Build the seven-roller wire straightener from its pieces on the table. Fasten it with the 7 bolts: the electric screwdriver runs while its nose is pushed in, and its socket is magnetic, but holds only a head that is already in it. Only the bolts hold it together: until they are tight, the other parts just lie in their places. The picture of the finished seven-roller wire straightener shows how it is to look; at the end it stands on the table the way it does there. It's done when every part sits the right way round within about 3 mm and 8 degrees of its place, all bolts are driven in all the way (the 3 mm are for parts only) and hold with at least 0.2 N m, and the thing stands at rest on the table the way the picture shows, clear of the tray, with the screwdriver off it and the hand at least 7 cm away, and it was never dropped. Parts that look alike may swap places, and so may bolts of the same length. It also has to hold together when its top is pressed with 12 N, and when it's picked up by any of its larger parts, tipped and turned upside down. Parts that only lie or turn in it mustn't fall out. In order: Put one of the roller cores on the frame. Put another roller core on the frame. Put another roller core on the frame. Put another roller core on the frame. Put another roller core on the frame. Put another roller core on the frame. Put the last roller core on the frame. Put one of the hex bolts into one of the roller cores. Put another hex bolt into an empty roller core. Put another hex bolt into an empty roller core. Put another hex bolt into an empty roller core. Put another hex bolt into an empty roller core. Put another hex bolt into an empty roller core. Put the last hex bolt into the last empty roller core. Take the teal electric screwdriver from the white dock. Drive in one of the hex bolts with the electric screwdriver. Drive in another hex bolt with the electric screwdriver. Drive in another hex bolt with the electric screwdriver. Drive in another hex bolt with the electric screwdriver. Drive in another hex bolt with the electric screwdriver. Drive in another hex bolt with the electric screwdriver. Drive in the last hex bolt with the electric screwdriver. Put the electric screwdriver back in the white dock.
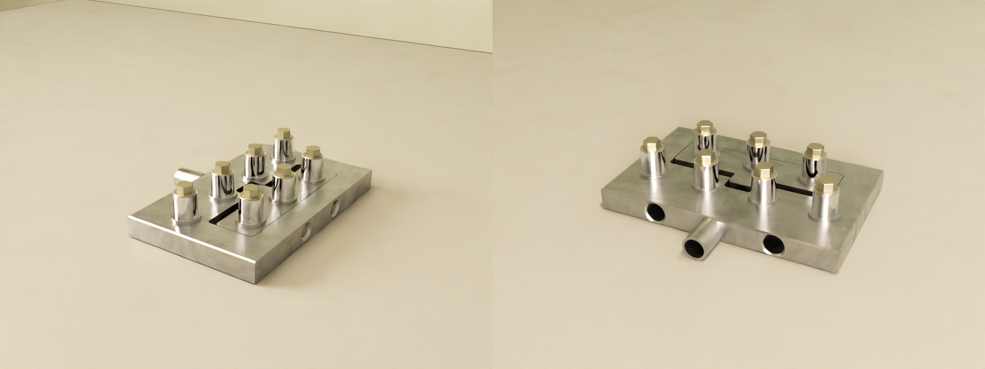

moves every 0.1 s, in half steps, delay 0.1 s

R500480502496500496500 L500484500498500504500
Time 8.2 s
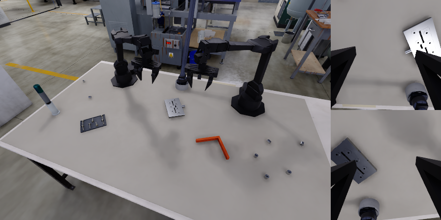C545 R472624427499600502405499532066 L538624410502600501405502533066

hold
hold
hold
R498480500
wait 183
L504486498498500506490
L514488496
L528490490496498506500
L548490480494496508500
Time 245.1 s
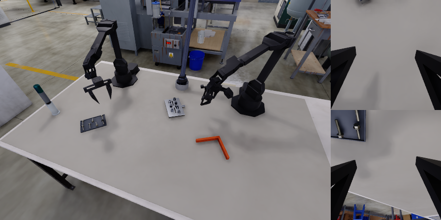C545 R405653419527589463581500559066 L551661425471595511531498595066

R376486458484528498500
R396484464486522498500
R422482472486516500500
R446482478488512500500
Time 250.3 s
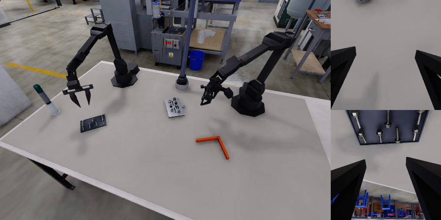C545 R379656411520585451592502540040 L551661425471595511531498595066

R508552442
R504564440496504502500
R502568440496504502500
R500562448496504502500
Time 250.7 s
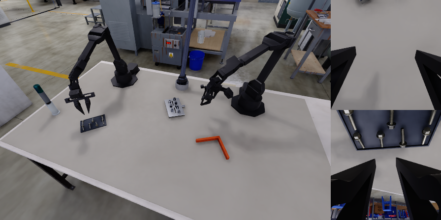C545 R380666404520585451592501539022 L551661425471595511531498595066

R500550456
R502536468496502502500
R504524482
R506512490498500502500
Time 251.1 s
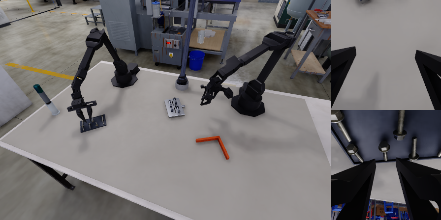C545 R380677400518586452593501537022 L551661425471595511531498595066

hold
R506498498
hold
R504492498498500500500
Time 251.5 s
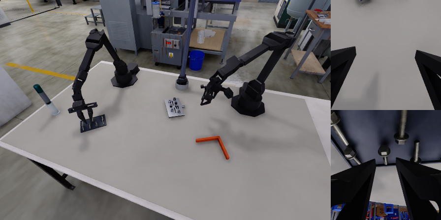C545 R381679399518586452593501537022 L551661425471595511531498595066

hold
hold
hold
hold
hold
hold
R502490494
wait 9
R500492494
R496498496
R492504498
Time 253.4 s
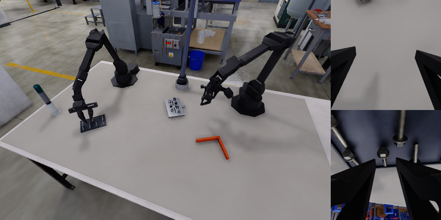C545 R381679400518586452593501537022 L551661425471595511531498595066

R490506498
R488506498
R488504498
R492502498
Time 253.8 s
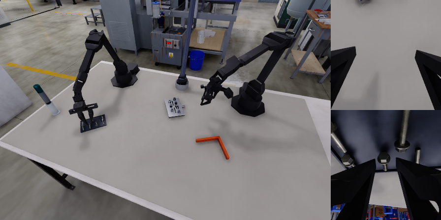C545 R381681400519586452593501538022 L551661425471595511531498595066

R494500498
R494498498
R494496498
hold
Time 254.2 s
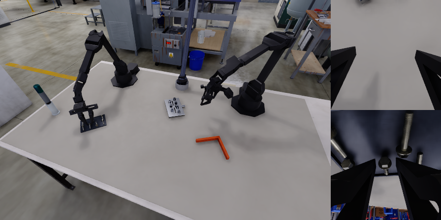C545 R380683400519586452593501538022 L551661425471595511531498595066

R494494498
R494492498498502500478
hold
hold
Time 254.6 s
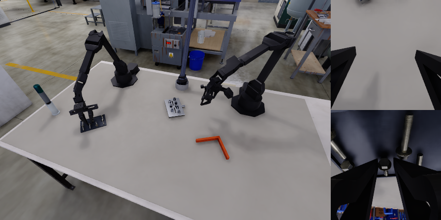C545 R380683400519586452593501538014 L551661425471595511531498595066

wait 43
R494492496
R494490496
R492476492494502502500
R490456484492502504500
R490444482490500504500
R494436482
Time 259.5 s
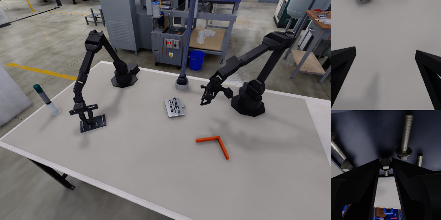C545 R380683400519586452593501537013 L551661425471595511531498595066

R504428484488496506500
R514428490490492508500
R532432496492484512500
R550442502494476514500
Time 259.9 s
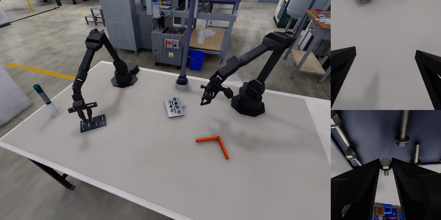C545 R381678400518586452592503539013 L551661425471595511531498595066

R564448508496468518500
R570454510496462522500
R574456510494458524500
R576456508492458526500
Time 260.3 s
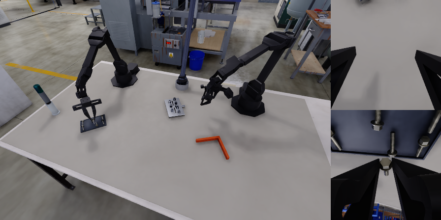C545 R390674402518588455584510554013 L551661425471595511531498595066

R578456510492458526500
R578454510490456526500
R578452510490456526500
R576452508490456526500
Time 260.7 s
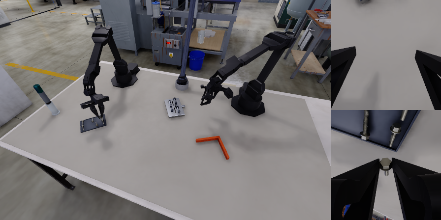C545 R403671404517590459565521573013 L551661425471595511531498595066

R576454510488456526500
R576458512488454526500
R576460512488454526500
R576462510490454526500
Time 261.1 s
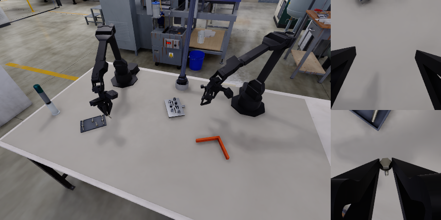C545 R413668406515591460546529584013 L551661425471595511531498595066

R578458504488456526500
R580454498486456524500
R580450496486456524500
R580448496484454524500
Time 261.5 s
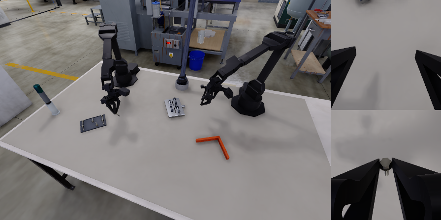C545 R424667408512592462521535591013 L551661425471595511531498595066

R580448498484454524500
R580452502484454524500
R580462504486456524500
R578472506488456524500
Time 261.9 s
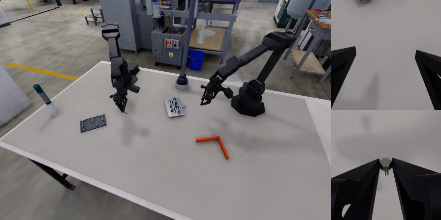C545 R436665410509592462494539592013 L551661425471595511531498595066

R578474506488456526500
R578474506486456526500
R580474506486456524500
R582474506486456524500
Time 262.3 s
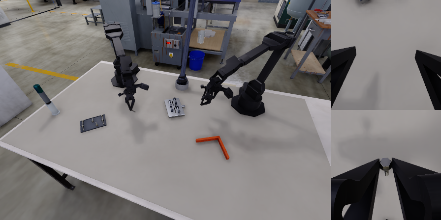C545 R447664413505591460468540586013 L551661425471595511531498595066

R584472504486456524500
R584472504484458524500
R584474504484458524500
R582474504482458524500
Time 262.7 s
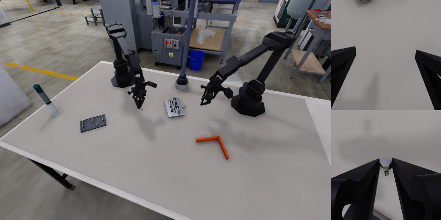C545 R459662415502590456445538574013 L551661425471595511531498595066

R584476504482458524500
R584474504482458522500
R584474506480460522500
R584472506480460522500
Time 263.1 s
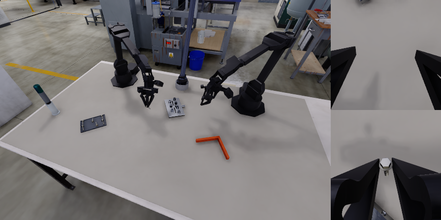C545 R470662417500587451425533557013 L551661425471595511531498595066

R586474506480460522500
R588478506480460524500
R590480506478460524500
R594482508478462524500
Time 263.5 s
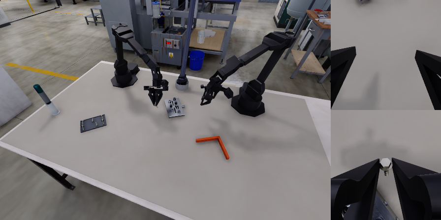C545 R482661419500583444411526538013 L551661425471595511531498595066

R596482508476462524500
R596484510476462522500
R596484510474462522500
R596482510474462522500
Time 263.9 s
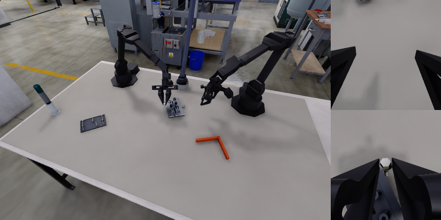C545 R495662421500577436403515518013 L551661425471595511531498595066

R594484510474464520500
R592484508474468518500
R582490508478472514500
R570496506480478512500
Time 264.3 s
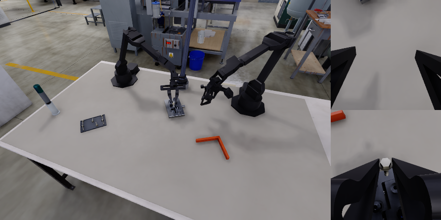C545 R508663423504569428400504499013 L551661425471595511531498595066

R554502502484484508500
R538508500488488504500
R522508498
R512506498494496500500
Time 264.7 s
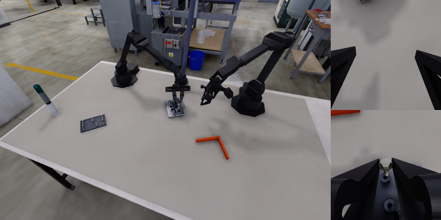C545 R514667424506565424401497490013 L551661425471595511531498595066

R506500500
R504498502498498500500
hold
hold
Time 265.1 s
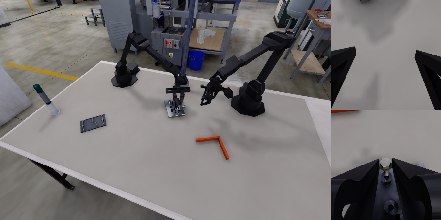C545 R515669423506564424401496490013 L551661425471595511531498595066

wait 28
R506486500498500496500
R506484496498504492500
R506486494496506490500
R506488494498508490500
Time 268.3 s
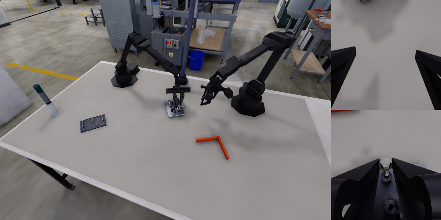C545 R515669423506564424401497490013 L551661425471595511531498595066

R506488494
R506488494
R508486494
R508486496
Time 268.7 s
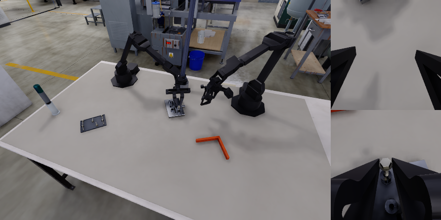C545 R514671423504565424400499493013 L551661425471595511531498595066

R508486496
R508486496
R506488496
R506488496498500498500
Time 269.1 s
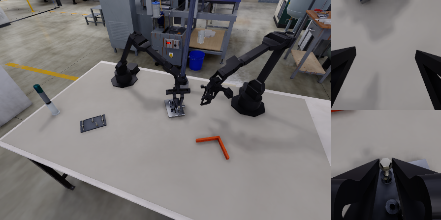C545 R514672423505565424400500494013 L551661425471595511531498595066

R506488498
R506490496
R506486496
hold
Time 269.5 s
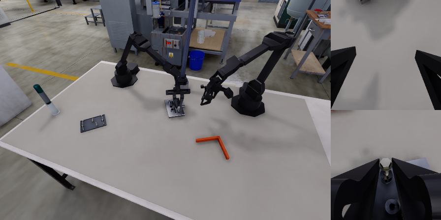C545 R514673423504565424400499494013 L551661425471595511531498595066

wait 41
R508482496
R508486494496498498500
R510488494496496498500
R512492494
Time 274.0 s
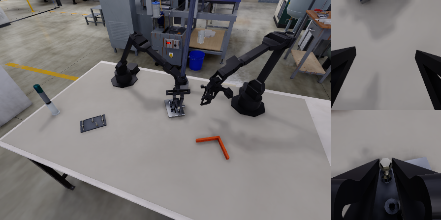C545 R514673423504565424400499494013 L551661425471595511531498595066

R512492494496496498500
R510492494
R508490494
R506490496498500498500
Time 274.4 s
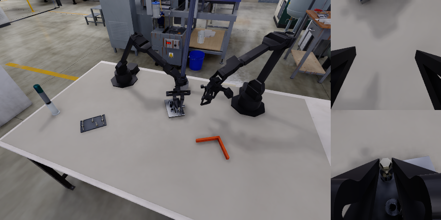C545 R515675423504565424400498492013 L551661425471595511531498595066

R504492496
R504494496
R504492496498500498500
hold
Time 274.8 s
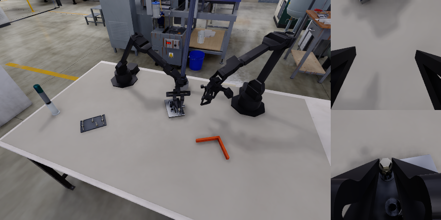C545 R515676423504565424400497492013 L551661425471595511531498595066

R506486496498500498515
R506484496498500498509
hold
hold
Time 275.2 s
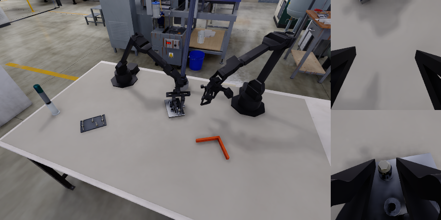C545 R514677423504565424400497492023 L551661425471595511531498595066

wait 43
R508468494496498494500
R510450492494500492500
R512438492
R510430492494500490500
R504424490494500492500
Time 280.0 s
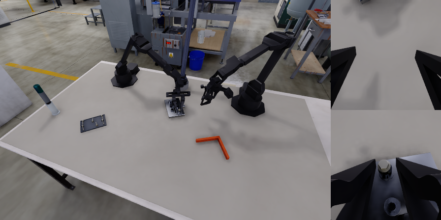C545 R514677423503566425400496492022 L551661425471595511531498595066

R492428490496500498500
R472434488498502506500
R454436484500504512500
R434438478502506518500
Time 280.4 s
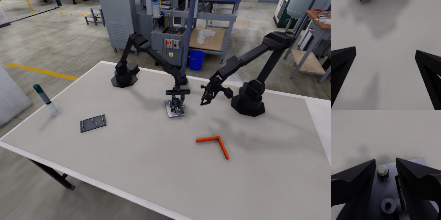C545 R513673424502566425401494491022 L551661425471595511531498595066

R416444476504508524500
R404446476506508528500
R396448478510508532500
R394450478512508532500
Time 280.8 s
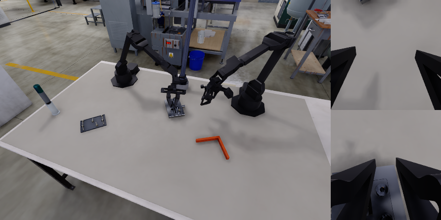C545 R500669421488569428403476493022 L551661425471595511531498595066

R392452478516510530500
R394452474516510528500
R398450472518510526500
R402460472522510524500
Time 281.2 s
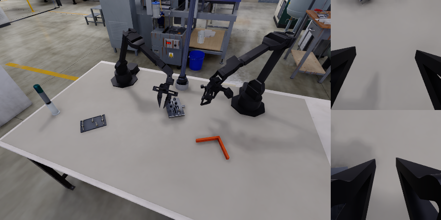C545 R486667419474571435409460493022 L551661425471595511531498595066

R406478476526510524500
R412482476528510522500
R414484476530510522500
R414486474532510520500
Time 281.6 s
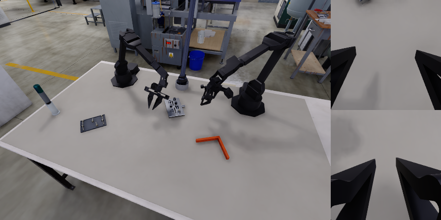C545 R470666416459575448416447489022 L551661425471595511531498595066

R412488474534510516500
R408488474534510512500
R404488474536510510500
R404488474536510506500
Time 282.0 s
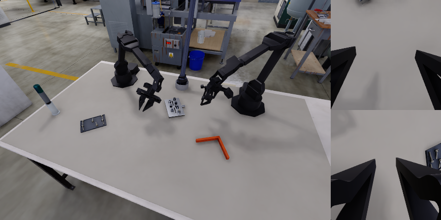C545 R457667413448578466422440480022 L551661425471595511531498595066

R406488472538510504500
R408490472538510500500
R410492474538510496500
R410492476536510494500
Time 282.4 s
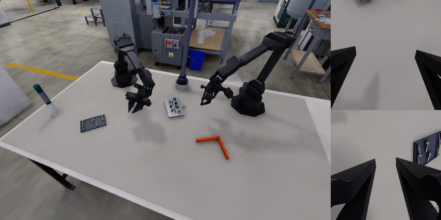C545 R442667410444582486424443469022 L551661425471595511531498595066

R410492476536508490500
R410492476534508486500
R410494476534506484500
R410498478532506480500
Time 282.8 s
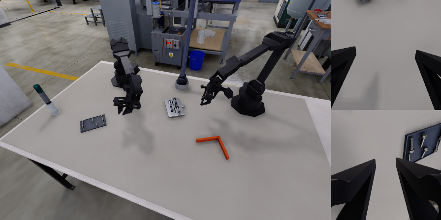C545 R428668408446584507421453460022 L551661425471595511531498595066

R410502478532506478500
R410504478530504474500
R410506478528504472500
R410506476524502470500
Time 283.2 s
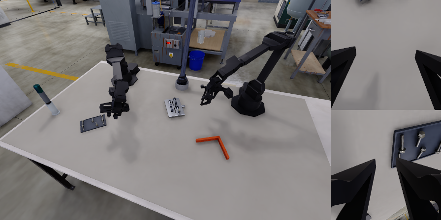C545 R413671405458586528416474452022 L551661425471595511531498595066

R410506474520502468500
R416508474516500470500
R424510476510500472500
R438510480506500476500
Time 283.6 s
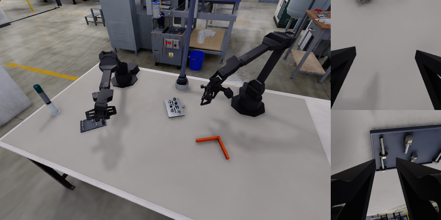C545 R401675403470587539414493450022 L551661425471595511531498595066

R454508484502500482500
R470506488500500488500
R484504494
R494500496498500496500
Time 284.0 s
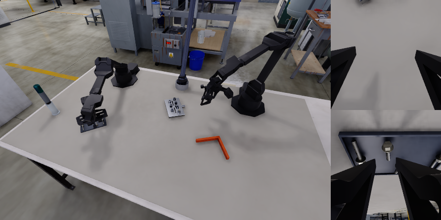C545 R392679401480588543413505450022 L551661425471595511531498595066

hold
hold
R496490498498500500500
hold
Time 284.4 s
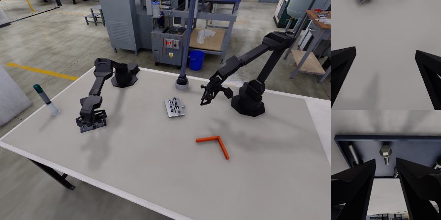C545 R392680401481588543414506450022 L551661425471595511531498595066

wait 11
R496488496
R496492494
R496494492
R498496490
R502494492
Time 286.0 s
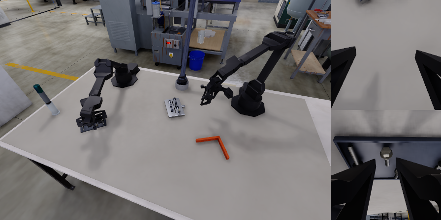C545 R392681401481588544414507450022 L551661425471595511531498595066

R502496492
R504498494
R504500496
hold
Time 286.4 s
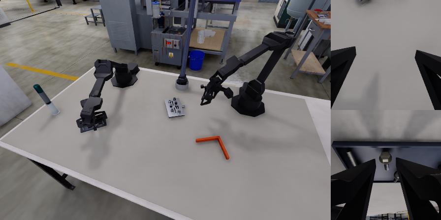C545 R392682401481588544414507450022 L551661425471595511531498595066

R504496496
R504494496
R504494496
hold
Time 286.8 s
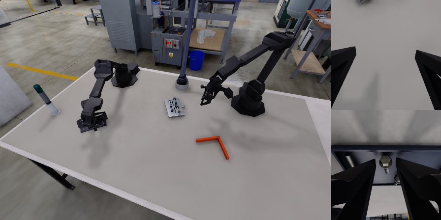C545 R392684401481588544414507450022 L551661425471595511531498595066

R504492498496500500478
R504490498
hold
hold
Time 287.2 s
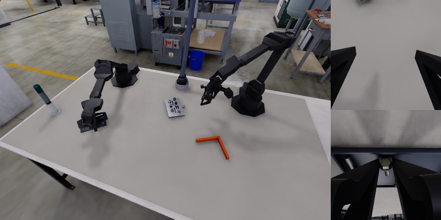C545 R392684401481588544414507450014 L551661425471595511531498595066

R504486496
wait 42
R504480494
R504464490492500500500
R504448486490498500500
R502440486488498502500
R504434486
R510430492488500506500
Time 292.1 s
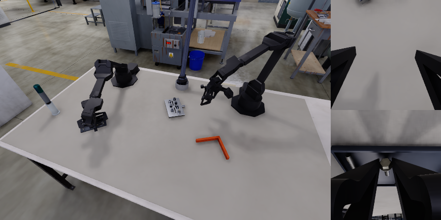C545 R392684401482588544414507450013 L551660425471595511531498595066

R522428498488500510500
R538430504486502516500
R554432508484502522500
R572434512478500526500
